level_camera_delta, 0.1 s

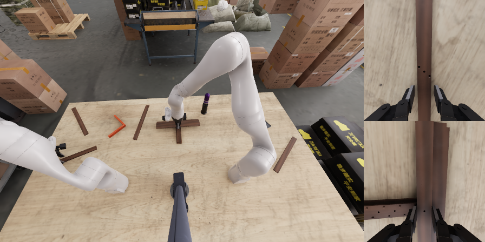R -26 771 498, -1 99 13, -8 -13 99, 28. L -725 778 258, -1 100 0, 44 1 -90, 38. Camera 814, 0 83 56, 100 0 0

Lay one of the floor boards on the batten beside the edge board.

R500500500500500500515
